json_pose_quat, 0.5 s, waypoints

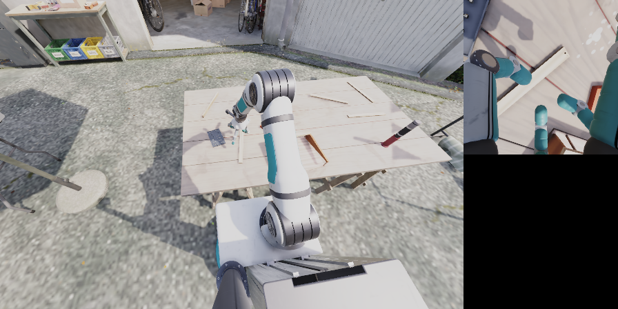R 704 26 859, 33 -7 -94, -20 -98 1, 46, tips 0 -31 132, 112 -36 129, 18 25 132, -18 25 133, -113 -37 129. Base. Head -8 58. Camera 12 177 1655, 52 -8 -85, -14 -99 0
{"arm": {"position": [0.704, 0.026, 0.859], "rotation": [0.020, 0.980, -0.098, 0.170], "gripper": 0.046, "thumb": [0.000, -0.031, 0.132], "index": [0.112, -0.036, 0.129], "middle": [0.018, 0.025, 0.132], "ring": [-0.018, 0.025, 0.133], "little": [-0.113, -0.037, 0.129]}, "base": [0.000, 0.000, 0.000], "head": [-0.140, 1.012]}

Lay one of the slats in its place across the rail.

{"arm": {"position": [0.639, 0.018, 0.786], "rotation": [0.003, 0.995, -0.105, 0.002], "thumb": [0.000, -0.031, 0.133], "index": [0.113, -0.036, 0.129], "middle": [0.018, 0.025, 0.133], "little": [-0.112, -0.037, 0.130]}, "head": [-0.143, 1.010]}
